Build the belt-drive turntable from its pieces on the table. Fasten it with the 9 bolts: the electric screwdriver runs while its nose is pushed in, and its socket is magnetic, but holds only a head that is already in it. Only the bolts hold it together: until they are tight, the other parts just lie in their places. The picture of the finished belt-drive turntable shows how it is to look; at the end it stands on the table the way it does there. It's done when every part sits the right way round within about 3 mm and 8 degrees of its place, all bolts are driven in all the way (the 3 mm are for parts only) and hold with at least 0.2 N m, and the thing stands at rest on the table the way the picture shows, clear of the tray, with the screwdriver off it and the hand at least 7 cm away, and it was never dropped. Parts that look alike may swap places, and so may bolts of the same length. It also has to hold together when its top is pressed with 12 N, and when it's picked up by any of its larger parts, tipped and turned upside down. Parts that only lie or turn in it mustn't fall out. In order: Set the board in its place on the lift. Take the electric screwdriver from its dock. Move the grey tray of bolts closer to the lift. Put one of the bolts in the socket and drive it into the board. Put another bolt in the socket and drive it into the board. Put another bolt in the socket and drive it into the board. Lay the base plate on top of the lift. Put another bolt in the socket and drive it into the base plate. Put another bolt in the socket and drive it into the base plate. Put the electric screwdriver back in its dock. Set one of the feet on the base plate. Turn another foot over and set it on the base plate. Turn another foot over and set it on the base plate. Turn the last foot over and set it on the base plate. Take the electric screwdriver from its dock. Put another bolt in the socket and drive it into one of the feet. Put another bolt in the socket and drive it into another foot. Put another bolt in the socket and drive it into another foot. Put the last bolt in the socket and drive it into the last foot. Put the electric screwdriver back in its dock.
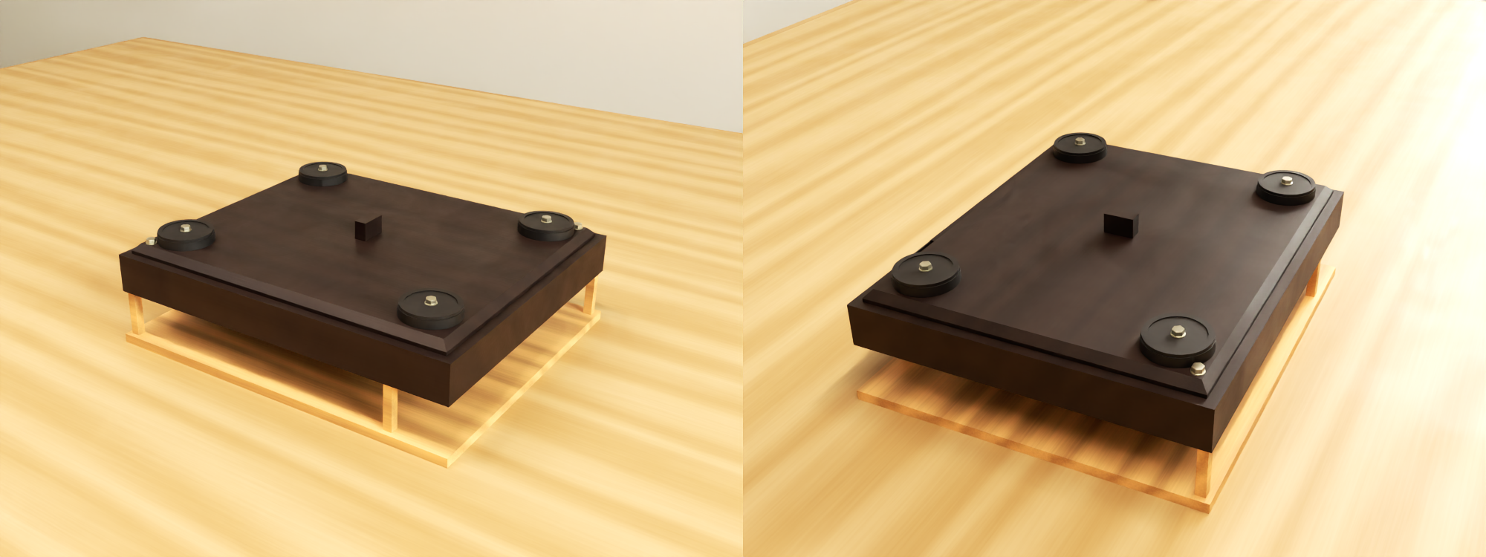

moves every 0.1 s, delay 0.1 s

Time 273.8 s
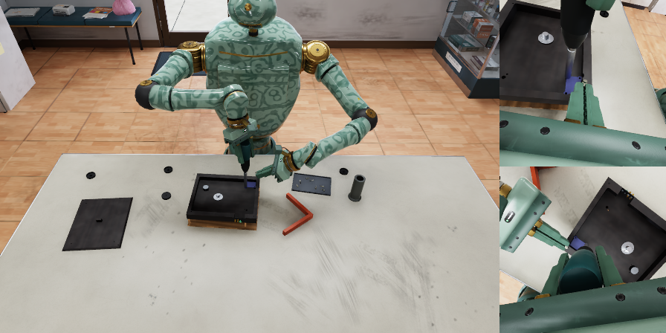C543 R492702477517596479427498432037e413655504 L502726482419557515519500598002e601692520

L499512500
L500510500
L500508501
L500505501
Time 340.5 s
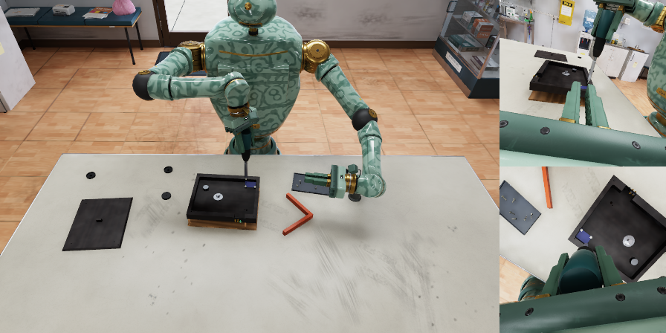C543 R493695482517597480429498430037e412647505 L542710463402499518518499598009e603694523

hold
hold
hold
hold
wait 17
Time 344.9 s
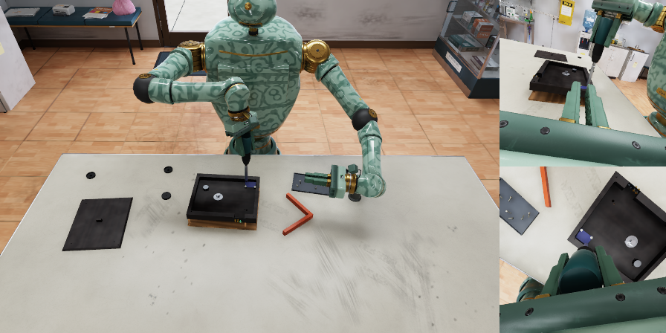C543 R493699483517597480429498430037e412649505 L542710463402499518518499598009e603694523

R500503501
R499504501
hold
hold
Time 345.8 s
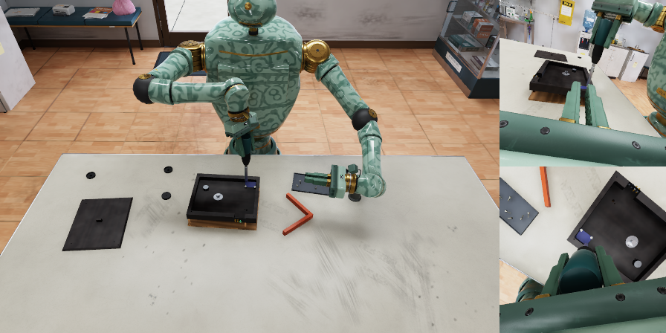C543 R493700483517596480429498430037e412650505 L542710463402499518518499598009e603694523

R500504501
hold
hold
R500504501
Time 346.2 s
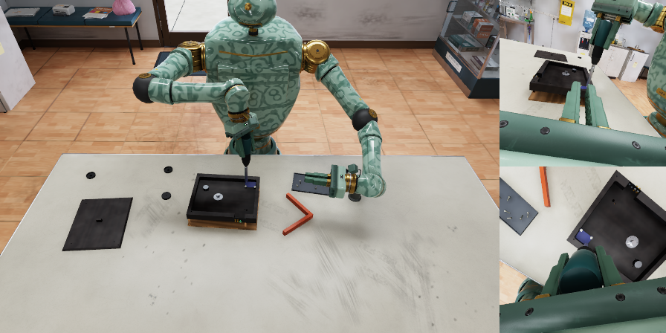C543 R493700483517596480429498430037e412649505 L542710463402499518518499598009e603694523

L499500501500500499500
L493501501499500496500
L486503503498500492500
R500504500 L475506505497500486500
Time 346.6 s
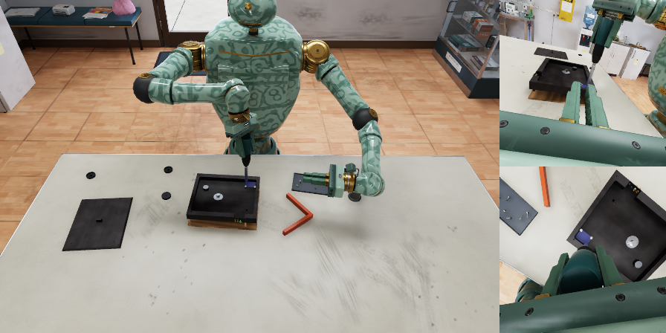C543 R493701483517596480429497430037e412650505 L540711463402504519519500598009e603694523

L465509508496500480500
L458511510496500476500
R499504501 L455513511495499473500
L453513510494499471500
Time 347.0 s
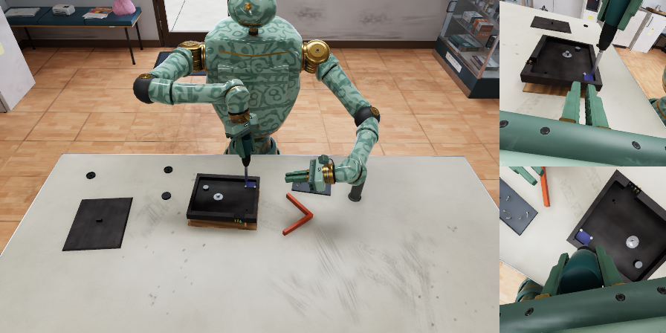C543 R493701483517596480429498430037e412650505 L524715467408535518519499598009e605692523

L454512509494500472500
L460512508495500475500
R500504501 L468512506496500479500
L479512505497500486500
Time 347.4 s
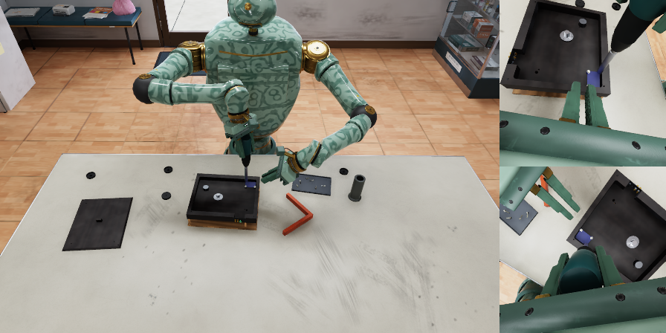C543 R493701483517596480429498430037e412650505 L505721471428568514519500598009e598686515

R500504501 L490512503498500493500
L496512502499500497500
L498511502500500498500
R500504500 L499512501
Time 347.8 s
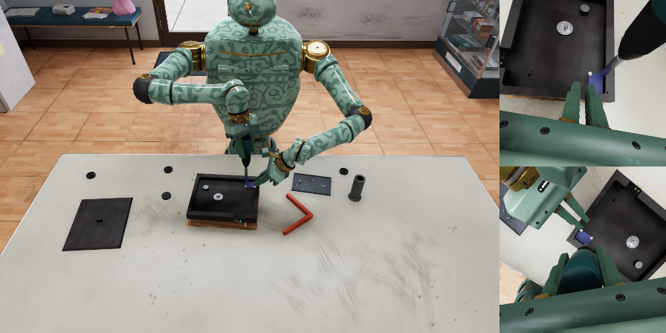C543 R493701483517596480429498430037e412650505 L501726472436576512519500598009e592684511

L500512500
R500504501 L500510500
R500504501 L500507500
L500504500
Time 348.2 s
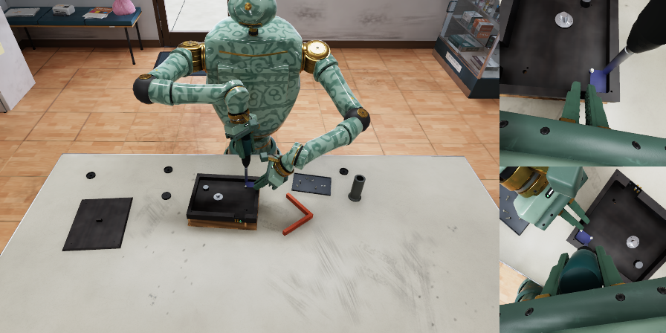C543 R493701483517596480429498430037e412650505 L500731473436576512519500598009e591686511

R500505501
hold
hold
R500504500
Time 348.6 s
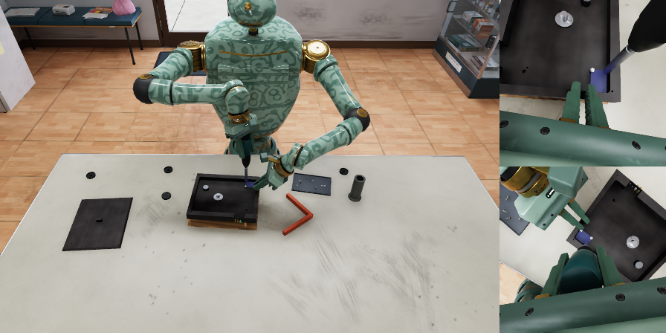C543 R493702483517596479429498430037e412650505 L500731472436576512519500598009e591686511

hold
hold
R500505501 L500503500
hold
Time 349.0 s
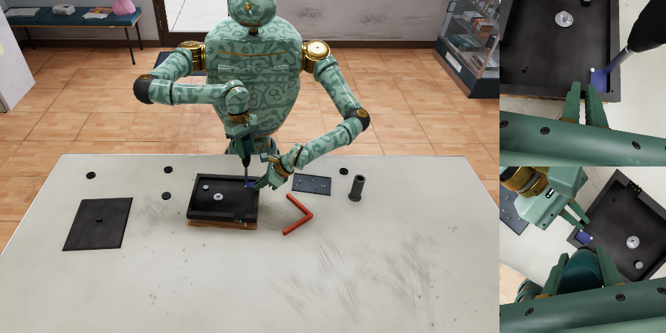C543 R493702483517596480429498430037e412650505 L500731472436576512519500598009e591686511

hold
R500504500
R500504500
L500504500
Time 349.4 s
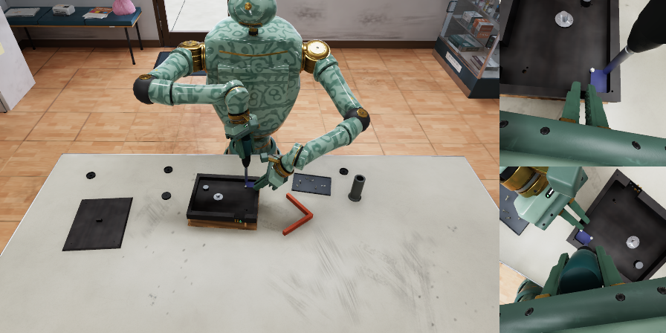C543 R493702483517596480429498430037e412650505 L500731472436576512519500598009e591686511

R500505500
hold
hold
hold
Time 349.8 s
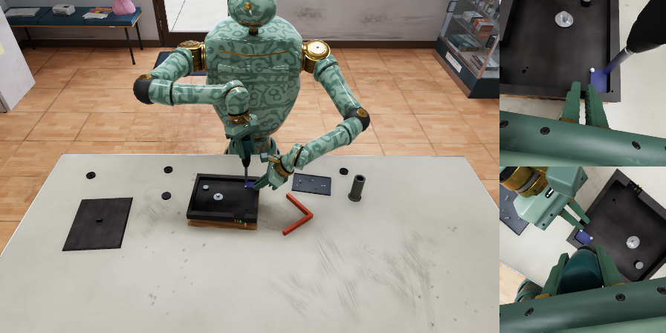C543 R493702483517596480429498430037e412651505 L500731472436576512519500598009e591686511

hold
hold
hold
hold
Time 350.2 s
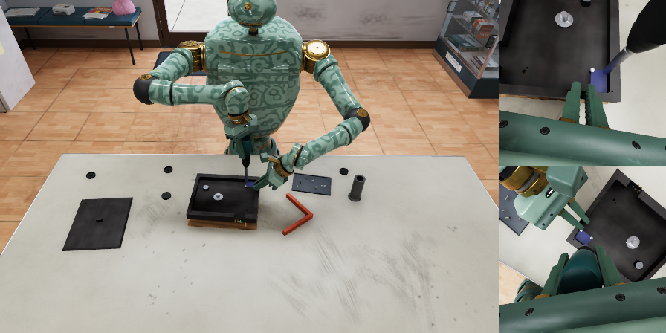C543 R493702483517596479429498430037e412651505 L500731472436576512519500598009e591686511

hold
hold
hold
hold
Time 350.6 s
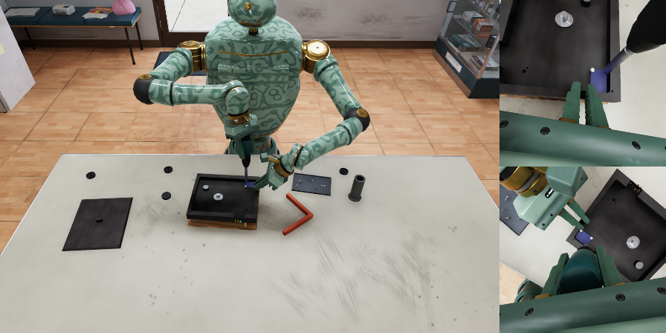C543 R493702483517596479429497430037e412651505 L500731472436576512519500598009e591686511

hold
hold
hold
hold
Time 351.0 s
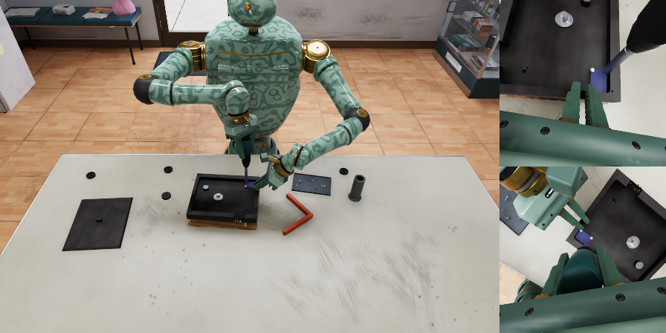C543 R493702483517596479429497430037e412651505 L500731472436576512519500598009e591686511

hold
hold
hold
hold
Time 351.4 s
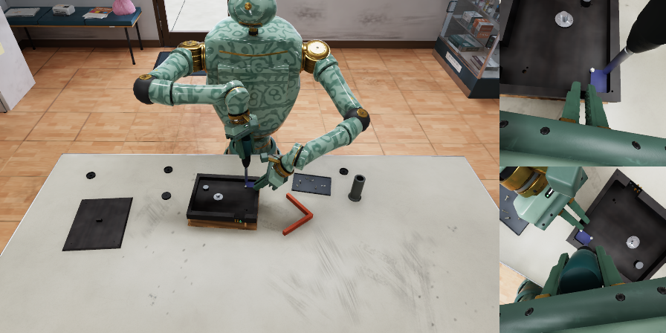C543 R493702483517596479429497430037e412651505 L500731472436576512519500598009e591686511

hold
R500502500
R499500500
R499499501
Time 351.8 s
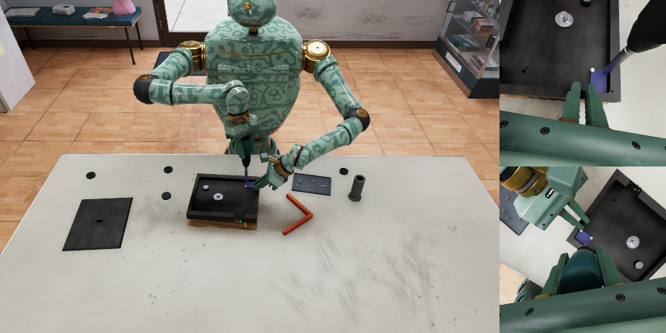C543 R493702483517596479429498430037e412650505 L500731472436576512519500598009e591686511

R500499501501499500500
R500499500501498500500
R500499500501497500500
R500498500
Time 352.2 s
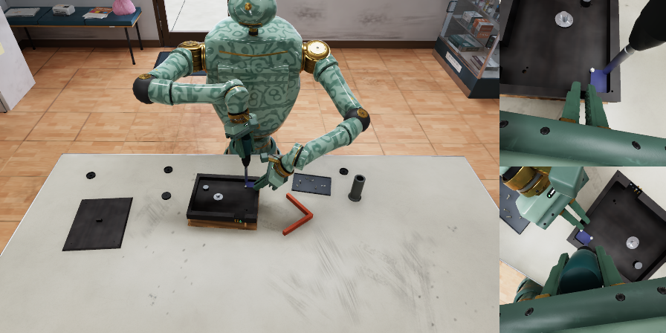C543 R493701483518596480430498428037e412650505 L500731472436576512519500598009e591686511

R500496500
R500494500
R500493501
hold
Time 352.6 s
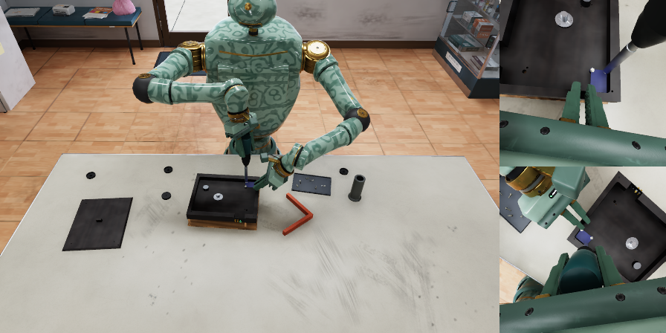C543 R493700483518596481431498428037e412650505 L500731472436576512519500598009e591686511

hold
R499500500501500500500
hold
hold
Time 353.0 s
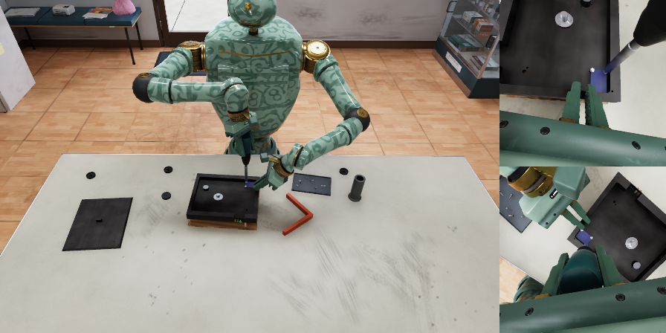C543 R493699483518596481431498428037e412649505 L500731472436576512519500598009e591686511

hold
hold
hold
hold
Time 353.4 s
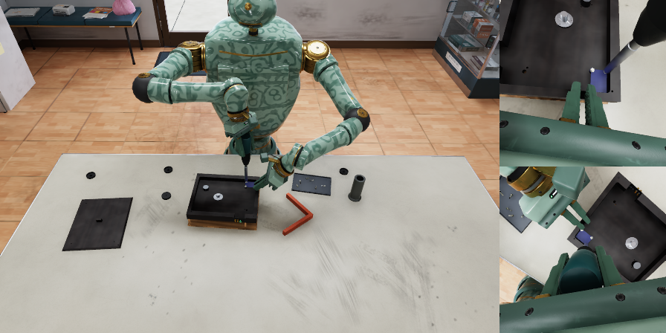C543 R493699483518596481431498428037e412649505 L500731472436576512519500598009e591686511

hold
hold
hold
hold
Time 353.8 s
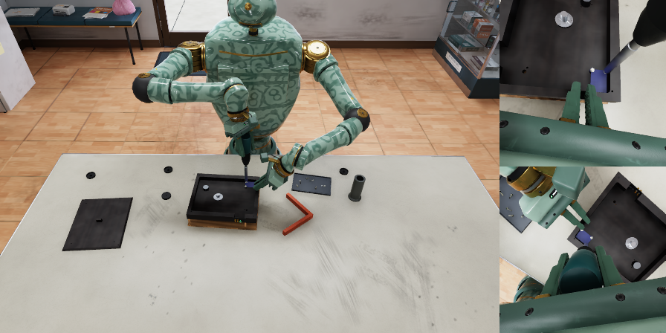C543 R493699483518596481431498428037e412649505 L500731472436576512519500598009e591686511

hold
hold
hold
hold
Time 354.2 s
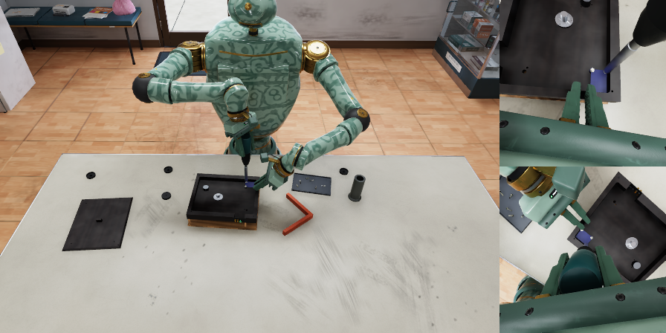C543 R493699483518596481431498428037e412649505 L500731472436576512519500598009e591686511

hold
hold
hold
hold
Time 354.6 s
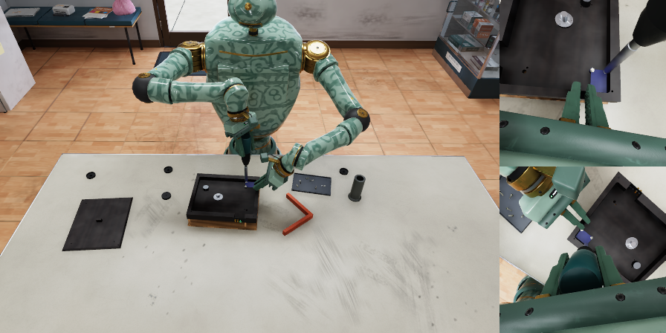C543 R493699483518596481431498428037e412649505 L500731472436576512519500598009e591686511

hold
hold
hold
hold
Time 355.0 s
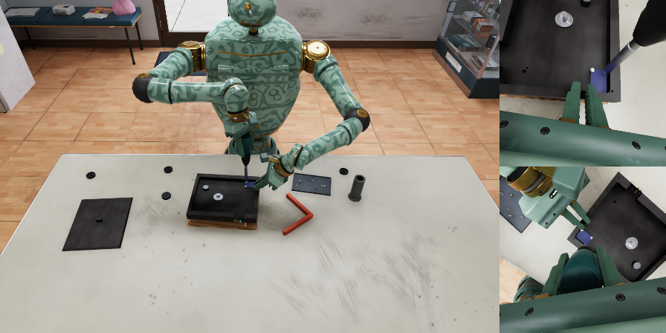C543 R493699483518596481431498428037e412649505 L500731472436576512519500598009e591686511

hold
hold
hold
hold
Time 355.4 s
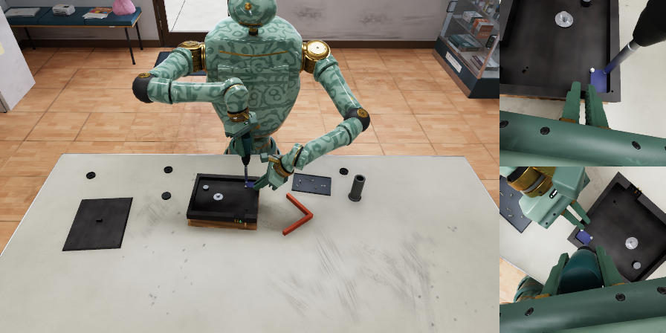C543 R493699483518596481431498428037e412649505 L500731472436576512519500598009e591686511

hold
hold
hold
hold
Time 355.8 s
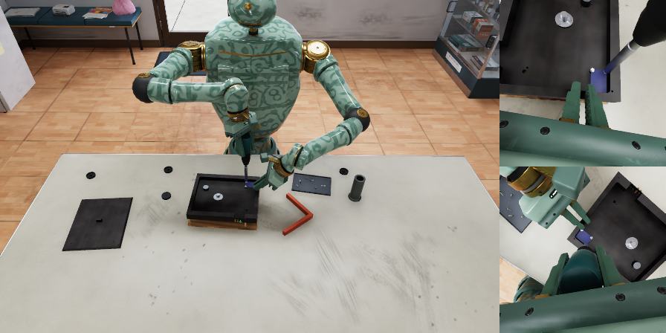C543 R493699483518596481431498428037e412649505 L500731472436576512519500598009e591686511

hold
hold
hold
hold
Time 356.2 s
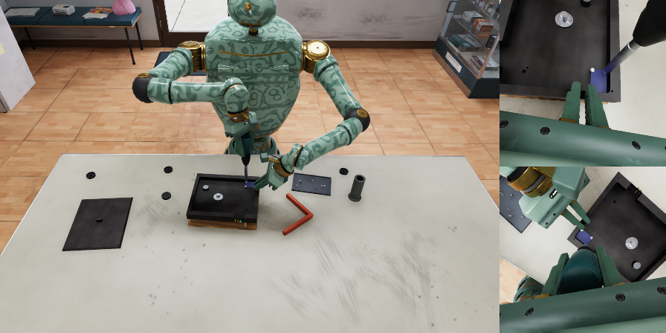C543 R493699483518596481431498428037e412649505 L500731472436576512519500598009e591686511

hold
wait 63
R500498500 L500503500
R500494501 L500499501
R500489501 L500493501
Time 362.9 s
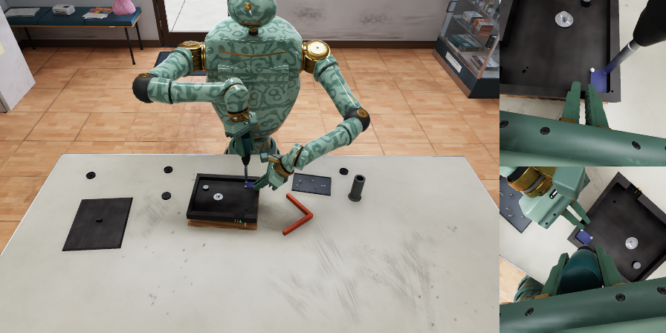C543 R493699483518597481431498428037e412649505 L500731472436576512519500598009e591686511

R500481501 L500482501
R497475502 L502474499500499498503
R487476506 L511478489500497492500
R476480510 L522486479500496485507
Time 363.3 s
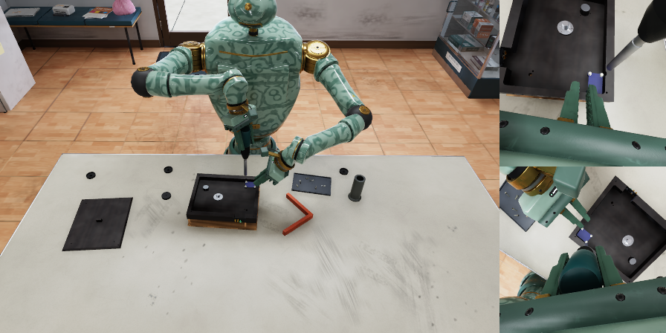C543 R492691483518597481431498428037e412644506 L501723472438578511518500598012e592683510

R466485514 L530493471500494479500
R460488518 L536497466499493476506
R458488518 L539498464498492475500
R460489517 L540498466498491475504
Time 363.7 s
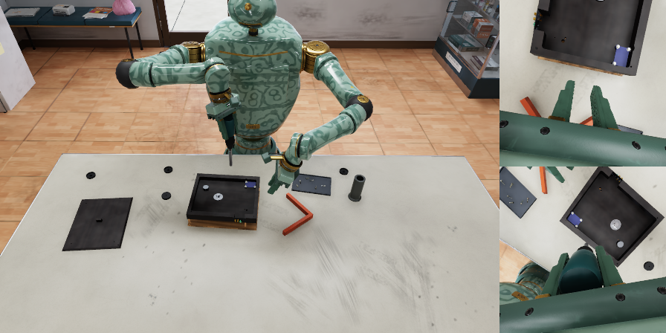C543 R477685490518596481431498428037e399640513 L515721458464593506508497600025e588670505

R465490515 L535497470498492477500
R470491513 L529496474497494480500
R479493509 L520497482497496486500
R488496506 L512498490498497492500
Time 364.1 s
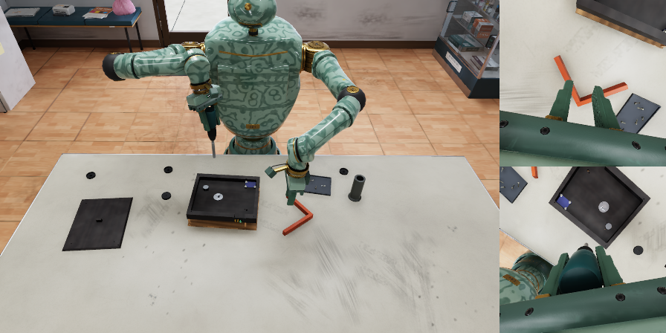C543 R462681496518596481431499428037e385640524 L529719446494600500496499600029e579659501

R495498504 L507500496499498496500
L502500499500500498504
hold
L500499501499500500497
